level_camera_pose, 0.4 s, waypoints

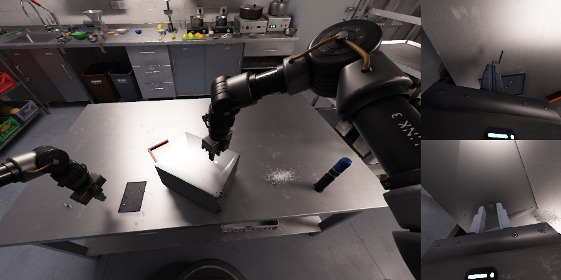R 18 509 394, -7 100 4, 71 2 70, 25. L -474 685 294, 3 100 2, 30 -3 95, 0. Base. Camera 1505, 0 73 68, 100 0 0
R505627348493600504571502570025 L382671323503600502530497595000 B500500500

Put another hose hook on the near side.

R506623349480597513597518517025 L399655330514598510508489599000
